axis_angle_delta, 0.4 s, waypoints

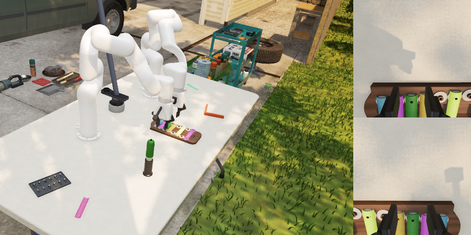R 375 -85 77, 0 0 -100, -100 -4 0, 41. L 368 81 78, 0 0 -100, 100 4 0, 36. Camera 1058 -1475 1010, -35 80 -49, 88 46 12

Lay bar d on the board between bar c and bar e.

right position: 0.0 -0.6 1.0; rotation: -0.59 0.52 0.61 0.1; gripper: 4.5
left position: 0.0 0.6 0.9; rotation: 0.80 0.56 0.22 0.1; gripper: 4.5
